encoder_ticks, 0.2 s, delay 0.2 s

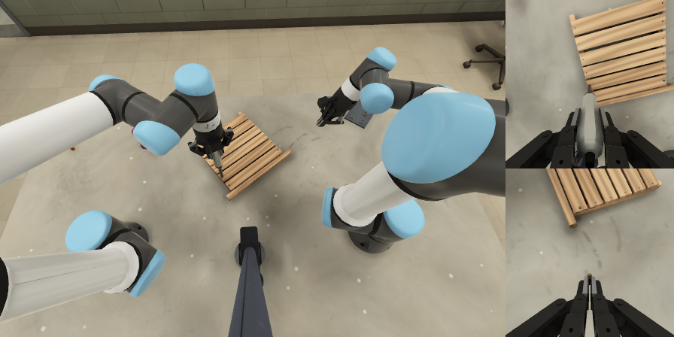R joints -15 -5 131 117 70 59, 451 -298 121, -3 37 -93, 97 24 6, 2. L joints 35 -14 122 109 89 58, 285 93 213, 0 -1 -100, 38 -93 1, 27. Camera -97 -3 844, 45 -2 -89, -5 -100 0
1882,1987,3537,3385,2841,2725,2,2450,1893,3435,3283,3064,2703,27

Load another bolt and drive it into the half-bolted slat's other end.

1954,1980,3578,3370,2734,2737,0,2460,1899,3433,3286,3070,2713,17
